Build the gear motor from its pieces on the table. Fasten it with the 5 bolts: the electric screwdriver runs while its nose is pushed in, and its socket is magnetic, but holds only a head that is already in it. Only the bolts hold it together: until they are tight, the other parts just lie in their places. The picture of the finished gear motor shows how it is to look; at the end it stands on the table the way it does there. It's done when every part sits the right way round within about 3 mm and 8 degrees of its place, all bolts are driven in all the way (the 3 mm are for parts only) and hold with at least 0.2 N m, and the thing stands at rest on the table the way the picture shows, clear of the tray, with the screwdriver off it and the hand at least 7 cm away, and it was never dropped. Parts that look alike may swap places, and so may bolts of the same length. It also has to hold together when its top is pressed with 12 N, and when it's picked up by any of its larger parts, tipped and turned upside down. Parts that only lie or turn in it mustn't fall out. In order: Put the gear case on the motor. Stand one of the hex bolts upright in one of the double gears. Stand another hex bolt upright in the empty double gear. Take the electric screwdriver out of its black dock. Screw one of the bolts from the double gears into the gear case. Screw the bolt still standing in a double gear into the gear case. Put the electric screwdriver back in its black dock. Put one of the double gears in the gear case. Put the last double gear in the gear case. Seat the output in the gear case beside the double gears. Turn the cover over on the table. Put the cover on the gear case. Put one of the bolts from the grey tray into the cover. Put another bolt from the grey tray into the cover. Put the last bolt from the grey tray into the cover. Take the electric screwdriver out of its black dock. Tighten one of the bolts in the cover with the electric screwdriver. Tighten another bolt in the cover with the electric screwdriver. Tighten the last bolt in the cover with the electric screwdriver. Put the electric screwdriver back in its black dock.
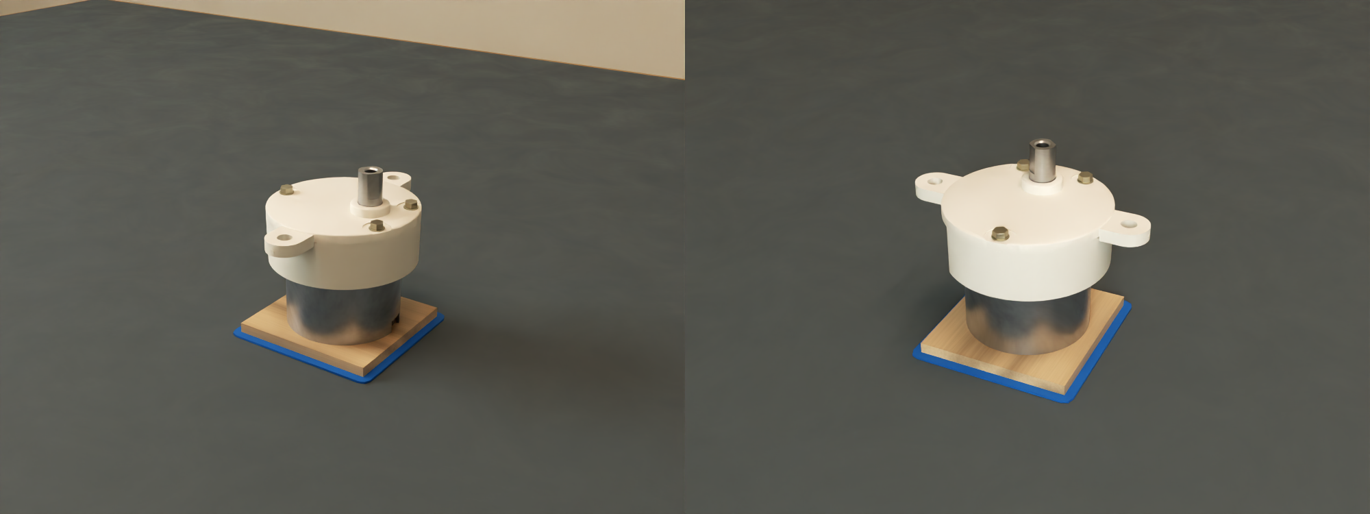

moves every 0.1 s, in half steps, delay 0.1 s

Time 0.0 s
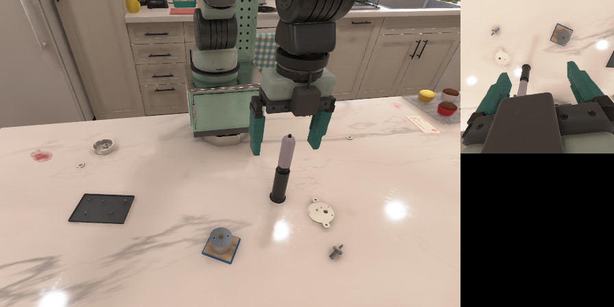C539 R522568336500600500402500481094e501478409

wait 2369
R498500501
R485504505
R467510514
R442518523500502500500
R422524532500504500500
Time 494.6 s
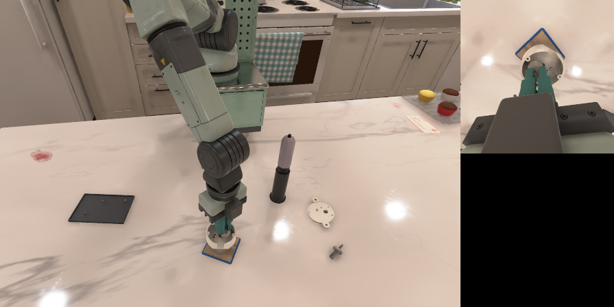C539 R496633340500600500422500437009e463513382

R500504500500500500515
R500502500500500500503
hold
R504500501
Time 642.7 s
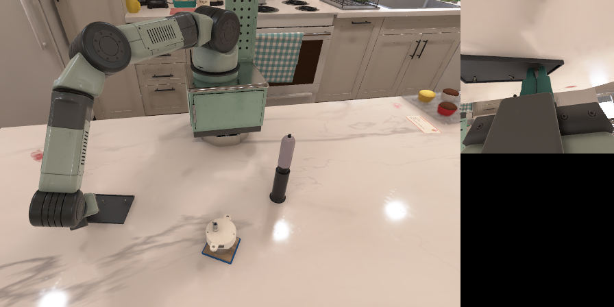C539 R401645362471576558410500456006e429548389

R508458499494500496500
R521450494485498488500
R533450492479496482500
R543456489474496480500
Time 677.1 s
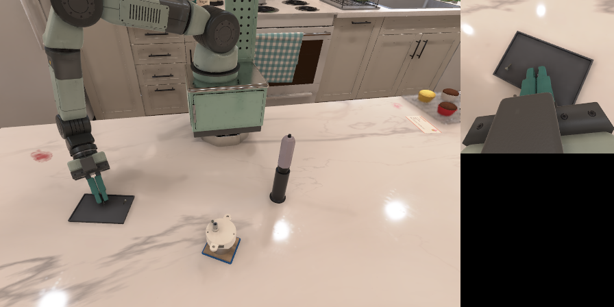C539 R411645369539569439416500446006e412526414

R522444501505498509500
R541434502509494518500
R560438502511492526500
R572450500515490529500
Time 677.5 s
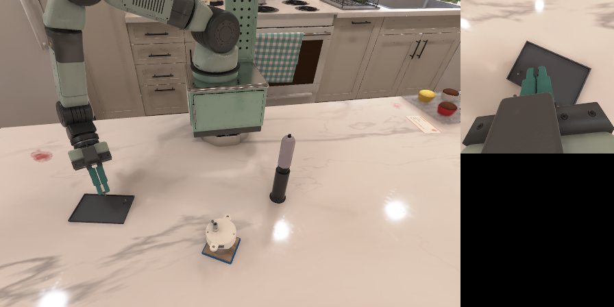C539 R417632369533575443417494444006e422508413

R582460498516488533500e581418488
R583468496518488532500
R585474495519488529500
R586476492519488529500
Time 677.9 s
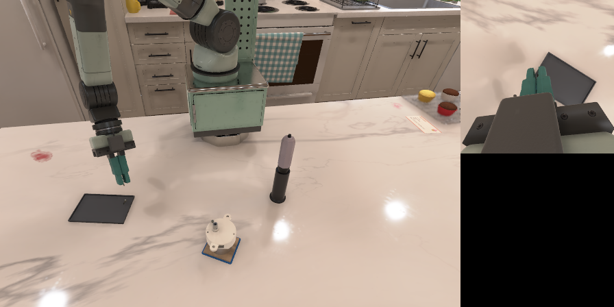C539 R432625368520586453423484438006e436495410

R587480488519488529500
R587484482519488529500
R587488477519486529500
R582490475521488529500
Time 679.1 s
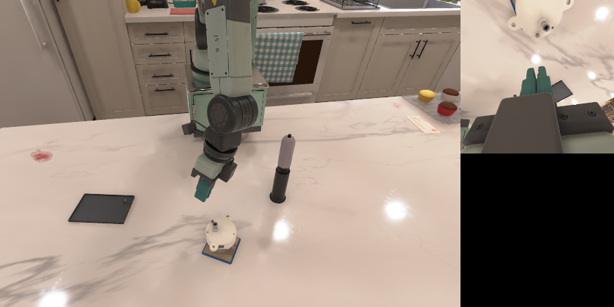C539 R485618351469595497458484411006e494492393

R565512449526488525500
R559518451525490521500
R550526456518492515500
R535532466510496509500
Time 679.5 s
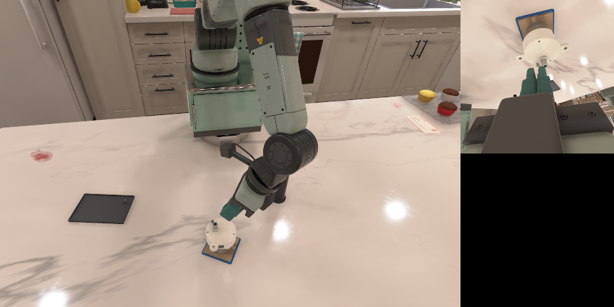C539 R499621340452587512468495405006e505509383

R520534478504498505500
R507532491
R499520498
hold
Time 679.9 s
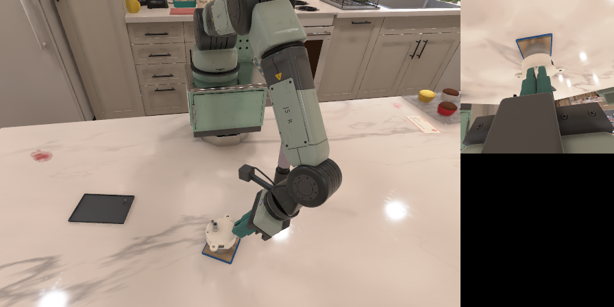C539 R504629335448584515470498405006e510521378

hold
hold
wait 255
R500504500
R500508500
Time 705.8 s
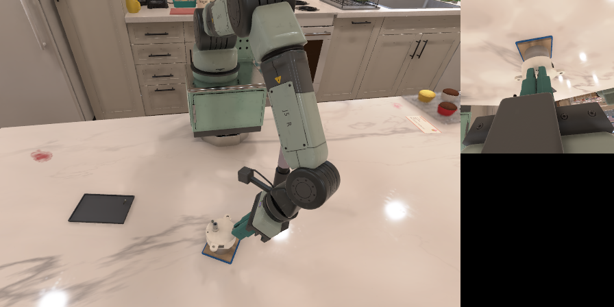C539 R504629335448584514470498405006e510521378

R500508500
R500506500
R500506500
hold
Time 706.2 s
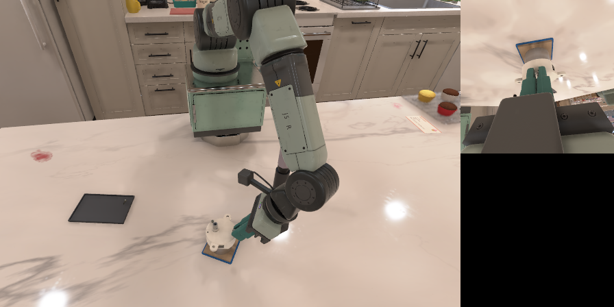C539 R504631335448584514470498405006e510522378

R500504500
hold
R500502500
hold
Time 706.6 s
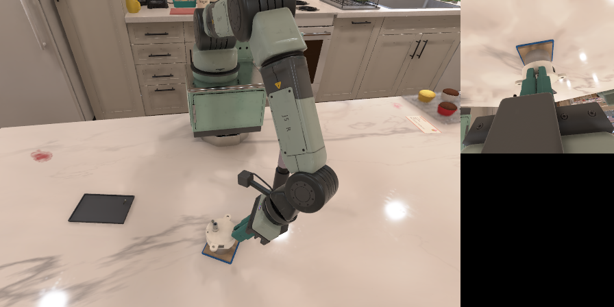C539 R504631335448584514470498405006e511523378

hold
hold
hold
hold
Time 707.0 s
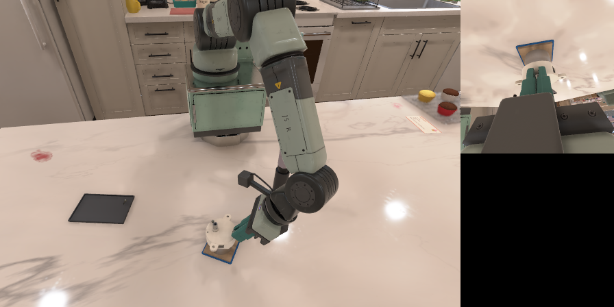C539 R504631335448584514470498405006e511523378

hold
hold
hold
hold
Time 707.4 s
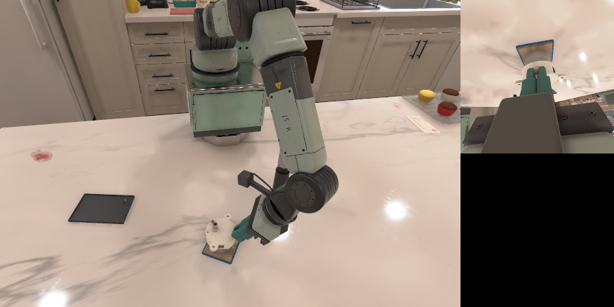C539 R504631335448584514470498405006e511523378

hold
hold
hold
hold
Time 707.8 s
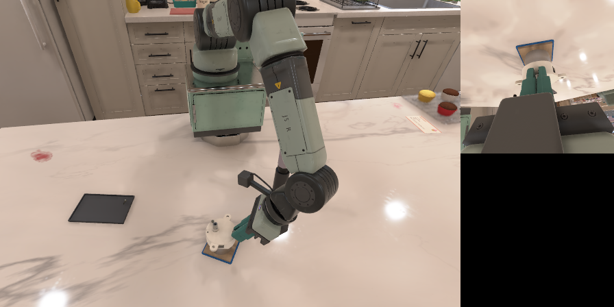C539 R504631335448584514470498405006e511523378

hold
hold
hold
hold
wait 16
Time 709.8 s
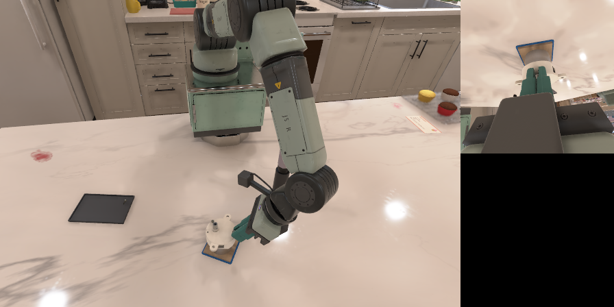C539 R504631335448584514470498405006e511523378

hold
hold
hold
hold
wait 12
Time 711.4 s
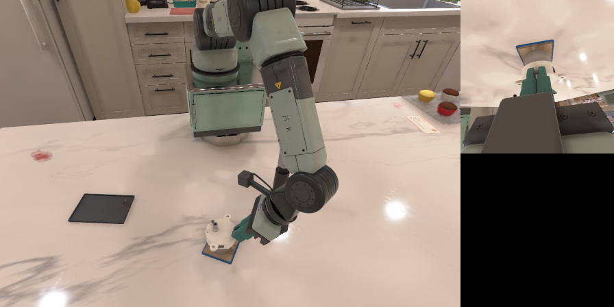C539 R504631335448584514470498405006e511523378

hold
hold
hold
hold
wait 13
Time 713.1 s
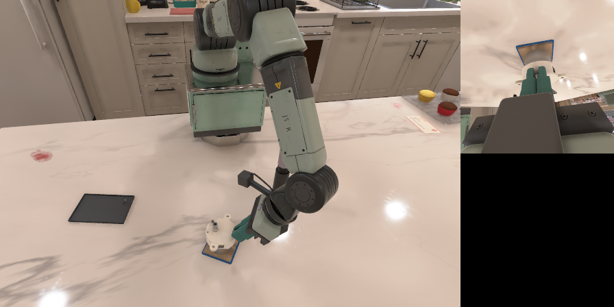C539 R504631335448584514470498405006e511523378

hold
hold
hold
hold
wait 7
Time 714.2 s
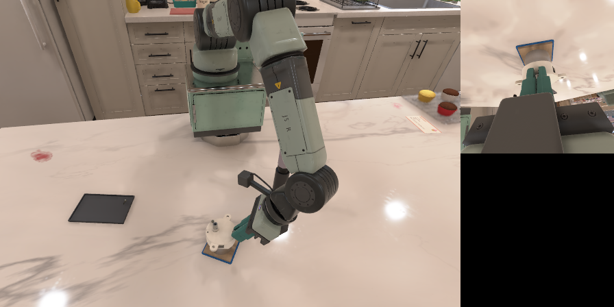C539 R504631335448584514470498405006e511523378

hold
hold
R500502500
R500506500
R500506500
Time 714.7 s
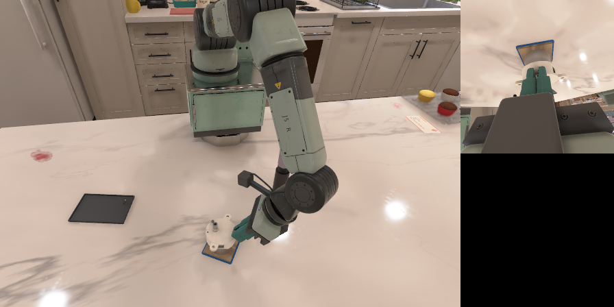C539 R504632335448584514470498405006e511523378

R500504500500500500515
R500502500500500500507
hold
hold
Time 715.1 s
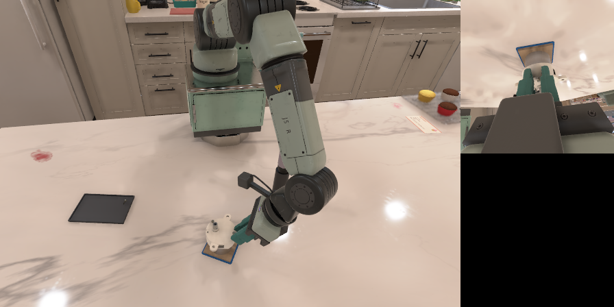C539 R504632335448584514470498405021e511523377

hold
hold
hold
hold
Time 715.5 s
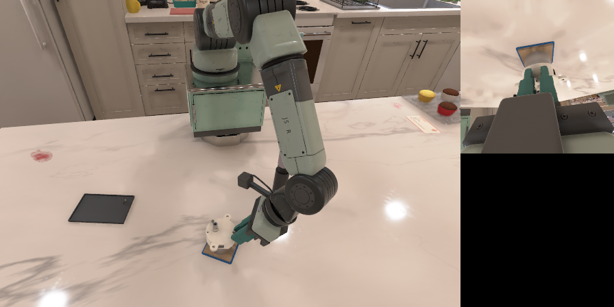C539 R504632335448584514470498405013e511523377

hold
hold
hold
hold
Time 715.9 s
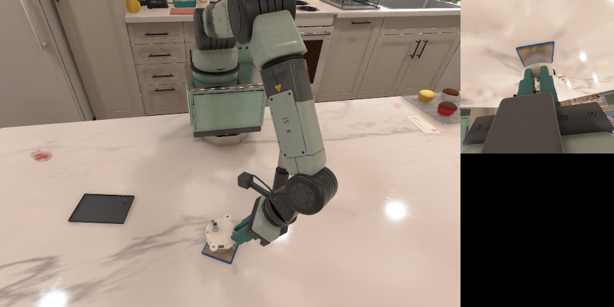C539 R504632335448584514470498405013e511523377

hold
hold
hold
hold
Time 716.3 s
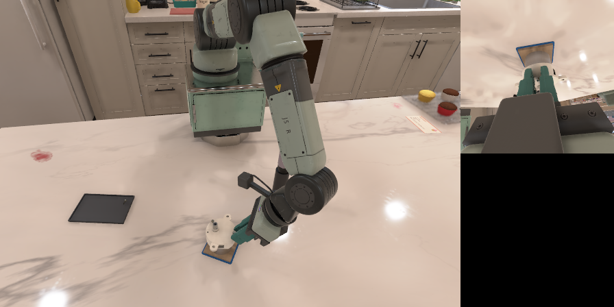C539 R504632335448584514470498405013e511523377

hold
hold
hold
hold
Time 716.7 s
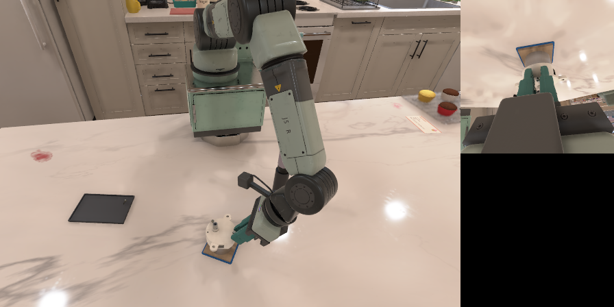C539 R504632335448584514470498405013e511523377

hold
hold
hold
hold
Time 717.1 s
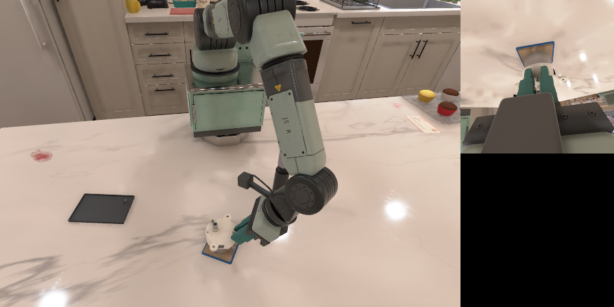C539 R504632335448584514470498405013e511523377

hold
hold
hold
hold
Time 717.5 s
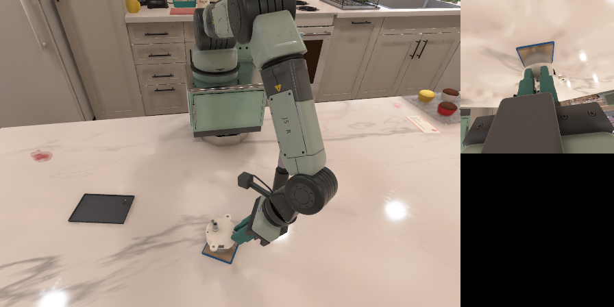C539 R504632335448584514470498405013e511523377

hold
hold
hold
hold
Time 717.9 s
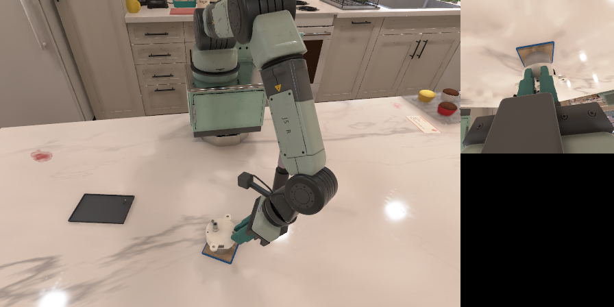C539 R504632335448584514470498405013e511523377

hold
hold
hold
hold
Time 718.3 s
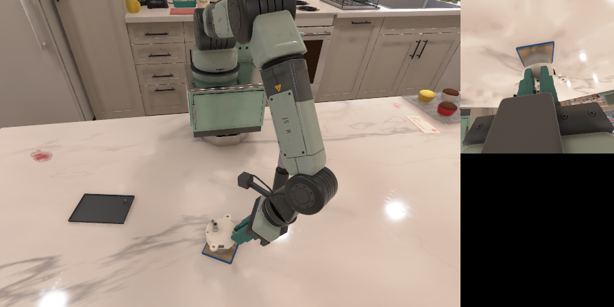C539 R504632335448584514470498405013e511523377

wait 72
R500492500
R500474500
R493456505497502499500
R483446512494506496500
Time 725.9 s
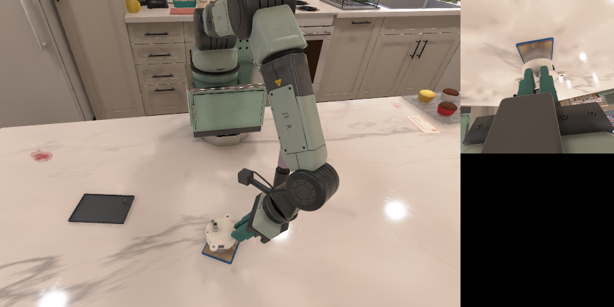C539 R504627335449585514470497405013e510519379

R470448522490512491503e457430522
R460460529486520486500
R451470535482526481500
R448480533481526481500
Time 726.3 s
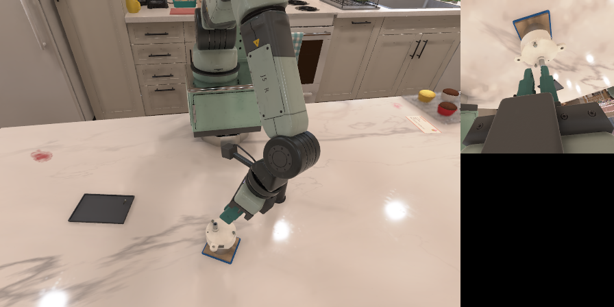C539 R495618341459591511456492410016e500503385

R445486535481526483495
R443490536481528483500
R440492534479530484500
R441496532479528484500
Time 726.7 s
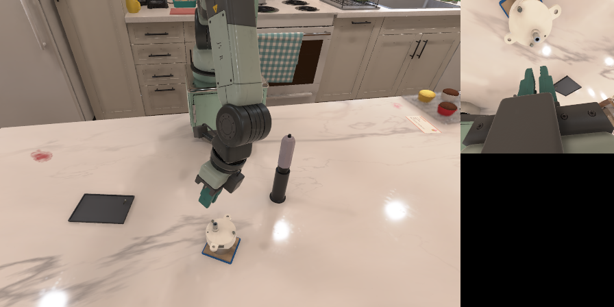C539 R485616348471596505440486421011e492495390

R441498530479528484500
R436502529480530486500
R440506528480528486500
R440508528481528488500
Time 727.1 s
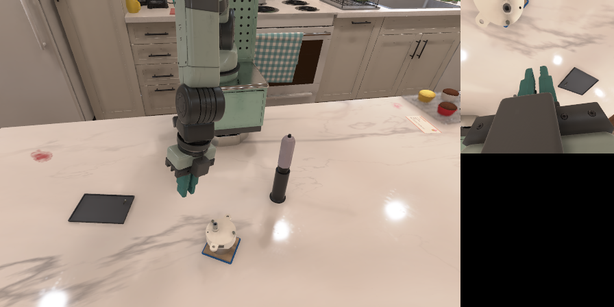C539 R470616355483598494421482441011e481487397

R438510529479530488500
R439512524479528488500
R439514524476528487500
R440516522476528487500
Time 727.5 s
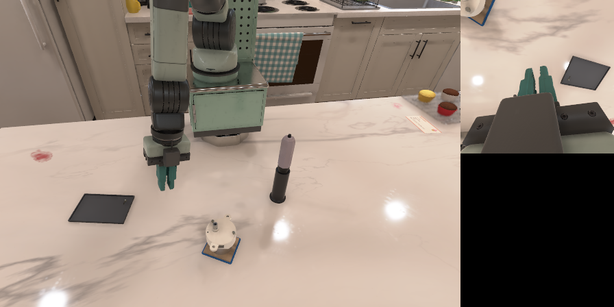C539 R458618360488598483410482459011e475485399

R442518521477528489500
R439518520477528489500
R442520517475526490500
R442524517475528490500
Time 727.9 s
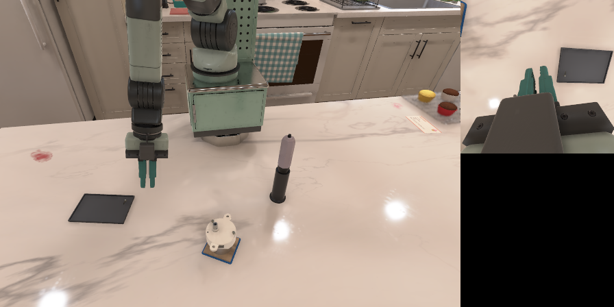C539 R444623365491593466402485485011e462489400

R445524513475526490500
R449526512473526491500
R451530511473526491500
R455532510473524491500
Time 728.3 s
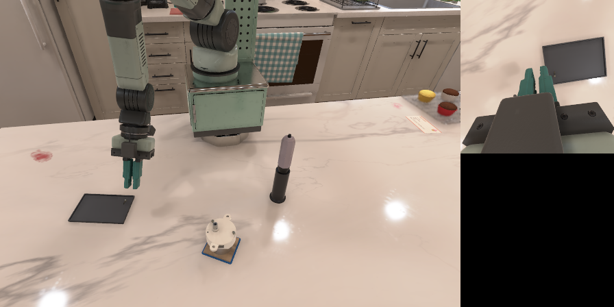C539 R433629368490586450401492507011e448497398

R458538509473520491500
R464546507476516494500
R474546503483512495500
R486540503
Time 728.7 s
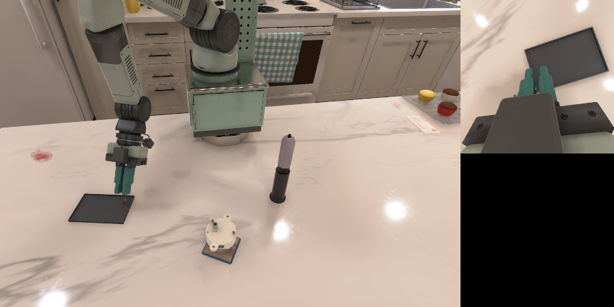C539 R426637369487578439402499519011e437508398

R496530501497502499500
hold
R500504500
hold
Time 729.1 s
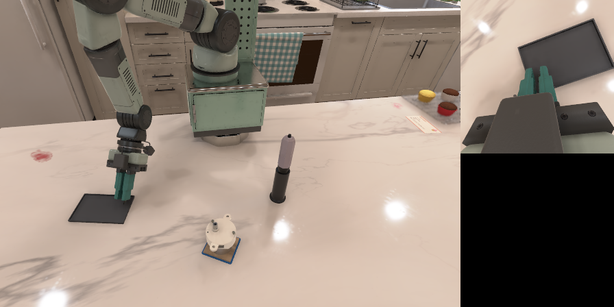C539 R425642369487577437402500521011e433516396

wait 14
R500506500500502500500
R500512500500504500500
R500514500
R500510500
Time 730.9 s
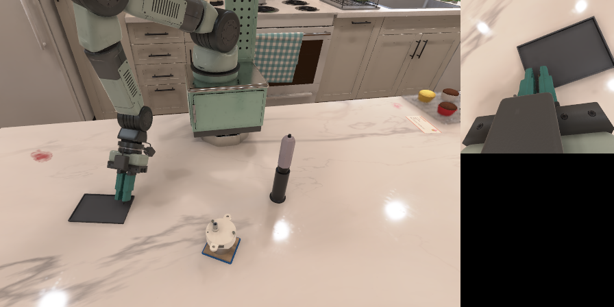C539 R425643369486577438403500523011e433518395

R500506500
R500504500
R500504500
hold
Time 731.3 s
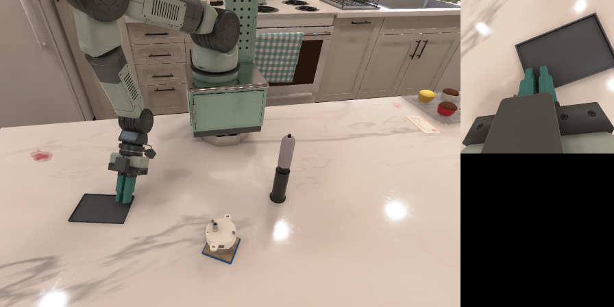C539 R424645369486577437403500523011e432519395

R500502500500500500489
hold
hold
hold
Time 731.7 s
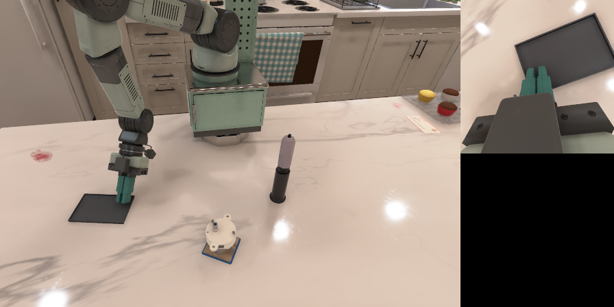C539 R424645369485577437403500523007e432519395

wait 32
R500498500
R502482499
R502466499502502499500
R509458495510508498500
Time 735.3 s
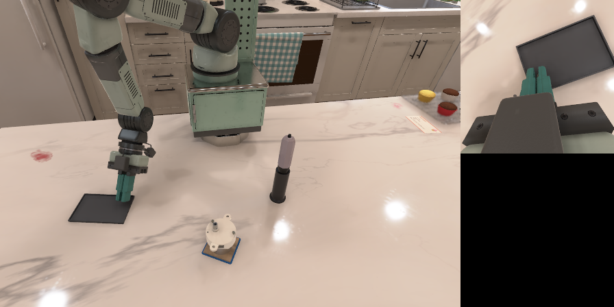C539 R425642369485577438403500523006e433518395

R517458489518514496500
R527460482523520492500
R535468479526524491500
R542472474526524491500
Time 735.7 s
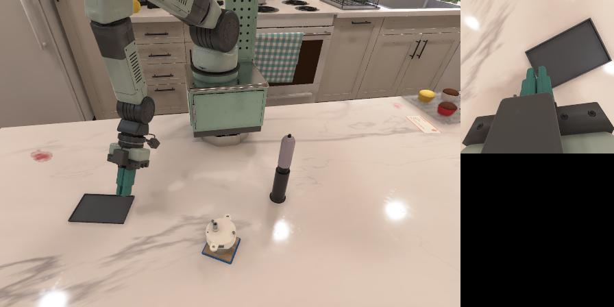C539 R430633366482586453407500537006e447501396

R544476474526526489500
R546480475524526485500
R547482472524524483500
R549484472524524483500
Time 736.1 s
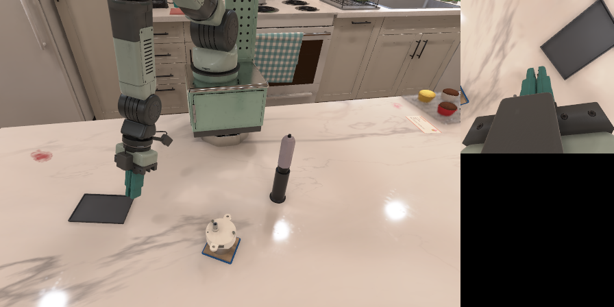C539 R440628360484595473415501553006e461494395

R549486472522524484500
R550486474520524480500
R550488474522524477500
R550490474520522478500
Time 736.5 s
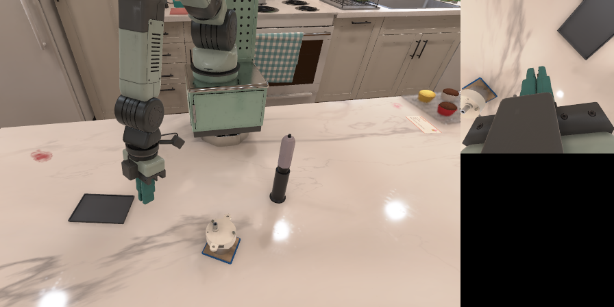C539 R450625354495599490427503568006e467494393

R552492473520522478500
R552492473519522476500
R548494474519522476500
R549496476518520474500
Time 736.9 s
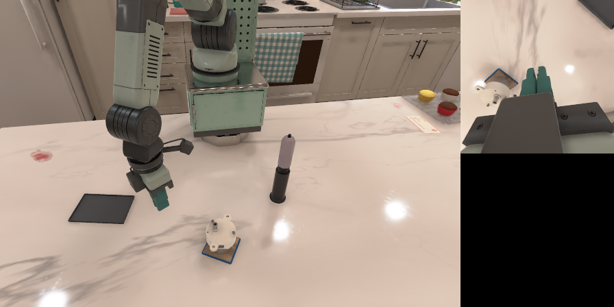C539 R461624348511599504440503580006e468498390

R549496476518520472500
R547496477518520472500
R547498477518518472500
R547500477518518472500
